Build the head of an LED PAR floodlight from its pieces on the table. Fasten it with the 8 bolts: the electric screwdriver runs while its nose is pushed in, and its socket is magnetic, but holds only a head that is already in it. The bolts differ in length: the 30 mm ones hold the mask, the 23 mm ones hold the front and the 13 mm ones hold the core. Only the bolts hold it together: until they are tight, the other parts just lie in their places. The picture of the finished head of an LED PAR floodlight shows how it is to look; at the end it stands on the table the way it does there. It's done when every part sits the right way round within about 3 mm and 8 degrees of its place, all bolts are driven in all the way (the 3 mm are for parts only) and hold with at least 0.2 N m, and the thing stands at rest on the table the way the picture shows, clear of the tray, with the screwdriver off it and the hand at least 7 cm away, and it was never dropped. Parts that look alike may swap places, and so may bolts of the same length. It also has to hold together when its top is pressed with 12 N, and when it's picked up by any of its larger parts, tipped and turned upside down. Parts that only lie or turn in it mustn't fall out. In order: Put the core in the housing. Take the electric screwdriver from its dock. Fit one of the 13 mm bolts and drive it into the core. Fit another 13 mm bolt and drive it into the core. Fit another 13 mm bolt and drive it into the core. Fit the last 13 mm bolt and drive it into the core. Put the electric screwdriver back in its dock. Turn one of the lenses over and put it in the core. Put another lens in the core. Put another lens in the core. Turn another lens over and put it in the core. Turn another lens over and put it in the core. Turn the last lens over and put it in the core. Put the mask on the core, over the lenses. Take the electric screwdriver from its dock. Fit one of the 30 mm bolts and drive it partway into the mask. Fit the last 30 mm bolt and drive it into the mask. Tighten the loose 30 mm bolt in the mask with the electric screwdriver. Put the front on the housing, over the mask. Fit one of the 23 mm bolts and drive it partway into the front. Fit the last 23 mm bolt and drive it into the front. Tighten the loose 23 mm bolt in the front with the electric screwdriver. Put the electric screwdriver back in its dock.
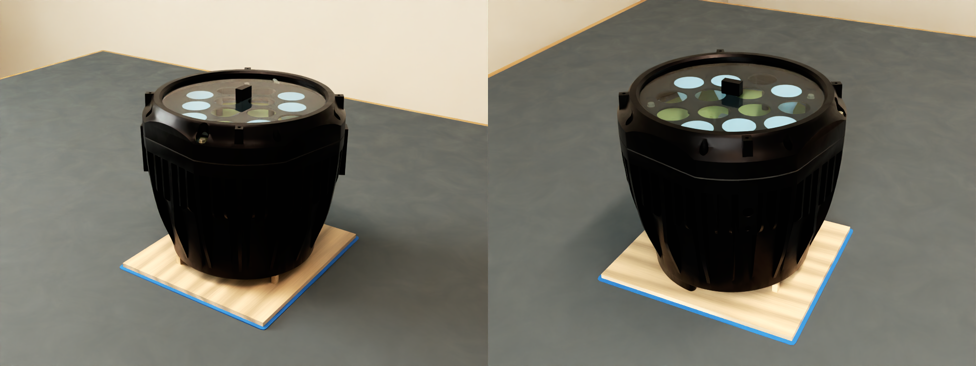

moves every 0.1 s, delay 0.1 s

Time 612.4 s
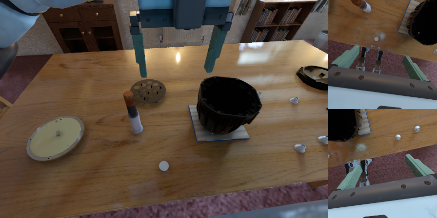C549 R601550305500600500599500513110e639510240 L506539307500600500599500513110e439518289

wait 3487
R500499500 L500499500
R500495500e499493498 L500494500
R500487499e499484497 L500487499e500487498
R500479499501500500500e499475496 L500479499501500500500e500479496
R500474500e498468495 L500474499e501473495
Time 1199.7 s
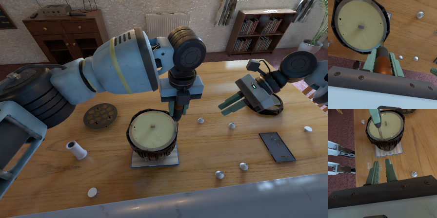C549 R548592328429570491487500599016e636550273 L511591324500600501599500513031e439549300

hold
L500506500
hold
L499506500
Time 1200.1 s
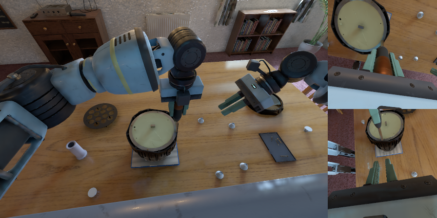C549 R548592328429570491487500599016e636550273 L511591324500600501599500513031e439550300

hold
L499506500
hold
L500507500
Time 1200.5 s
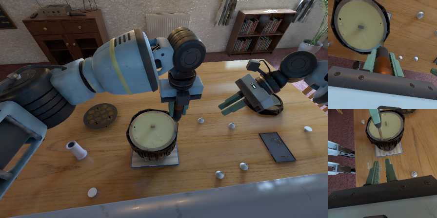C549 R548592328429570491487500599016e636550273 L511592324500600501599500513031e439550300

L500506500
hold
L499506500
hold
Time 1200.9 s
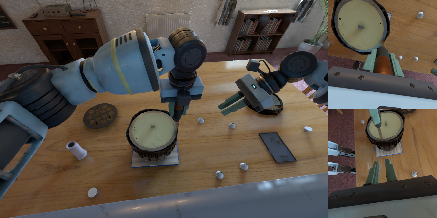C549 R548592328429570491487500599016e636550273 L511592324500600501599500513031e439550300

hold
L499506500
hold
hold
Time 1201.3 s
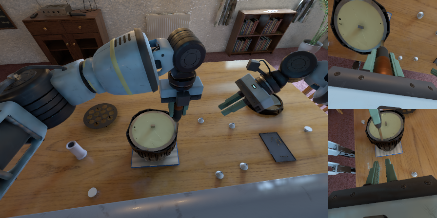C549 R548592328429570491487500599016e636550273 L511592324500600501599500513031e439550300

hold
hold
hold
hold
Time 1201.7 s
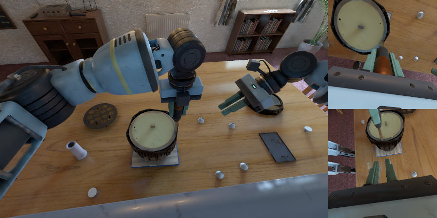C549 R548592328429570491487500599016e636550273 L511592324500600501599500512031e439550300

hold
hold
hold
hold
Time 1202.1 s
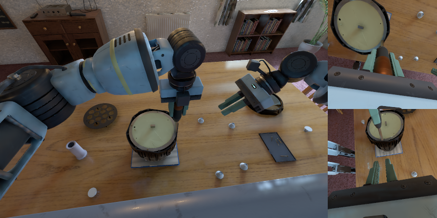C549 R548592328429570491487500599016e636550273 L511592324500600501599500512031e439550300

hold
hold
hold
hold
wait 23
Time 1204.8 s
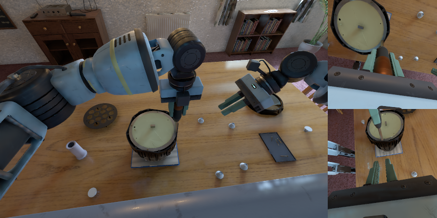C549 R548592328429570491487500599016e636550273 L511592324500600501599500512031e439550300

hold
hold
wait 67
L499504500
L499502501
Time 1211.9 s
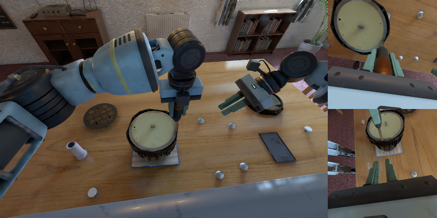C549 R548592328429570491487500599016e636550273 L511592324500600501599500512031e439550300

L499496500
L499490500
L497483500e498485500
L494475500e495475500
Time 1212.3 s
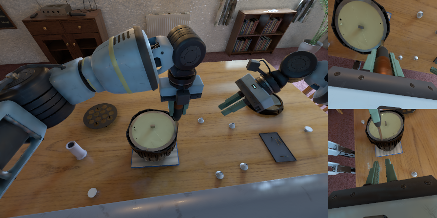C549 R548592328429570490487501599016e636550273 L511590324500600501599500512031e439549300

L485477499
L475481498e476483498
L463486499e464481496
L454491498
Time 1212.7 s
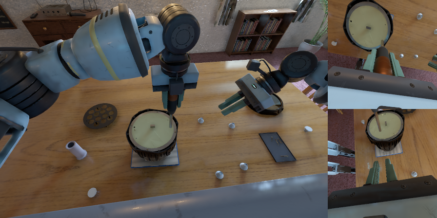C549 R548592328429570491487500599016e636550273 L504580324500600501599500512031e432540299

L450497496
L450498495e454500487
L449500494
L448500494
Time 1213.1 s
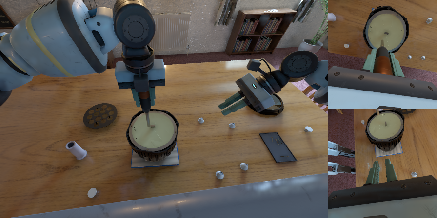C549 R548592328429570491487500599016e636550273 L483578322500600501599500512031e412538295

L447502495
L447502497
L447505497
L448508496e462504472
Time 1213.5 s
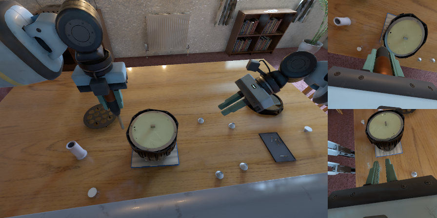C549 R548592328429570491487500599016e636550273 L460579320500600501599500512031e393541286

L449511497
L450513498
L451515498
L453517497
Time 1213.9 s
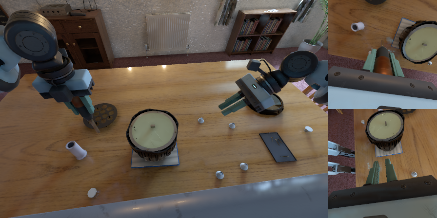C549 R548592328429570491487500599016e636550273 L437583319500600501599500512031e377543273

L454517496
L455516495e481504470
L459513497500500501500
L464511499
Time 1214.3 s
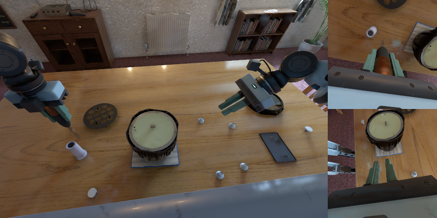C549 R548592328429570491487500599016e636550273 L417591317500600501599500512031e367547259

L474509499
L483505499
L492502499
hold
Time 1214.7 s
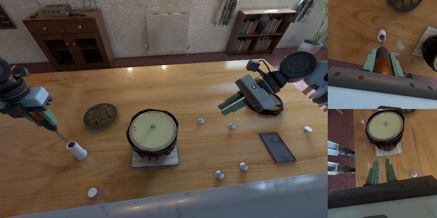C549 R548592328429570491487500599016e636550273 L404596317499600501599500512031e363549252

hold
hold
hold
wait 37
L500502500
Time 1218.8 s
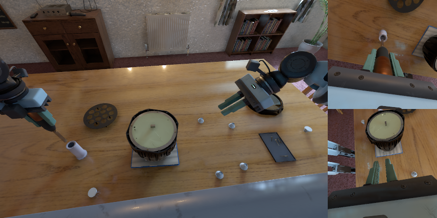C549 R548592328429570490487500599016e636550273 L404596317499600501599501512031e363549252

L501505501
L500511501
L499518500
L499526500
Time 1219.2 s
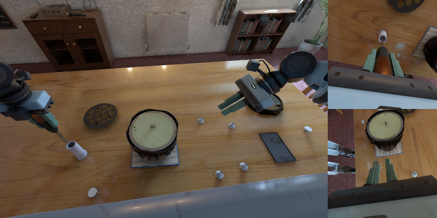C549 R548592328429570491487500599016e636550273 L404600317499600501599501512031e363550252

L499531501
L499533500e500508500
L500534500
L500530500
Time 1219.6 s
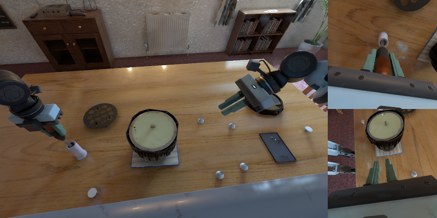C549 R548592328429570490487501599016e636550273 L403614317499600500599501512031e363553251

L501526500
L501520500
L500515499
L500510499
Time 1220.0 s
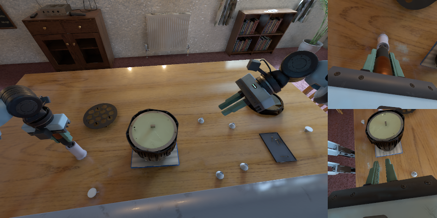C549 R548592328429570491487500599016e636550273 L404624317499600501599501512031e364558252

L500507499
L501504500
L500503500
hold
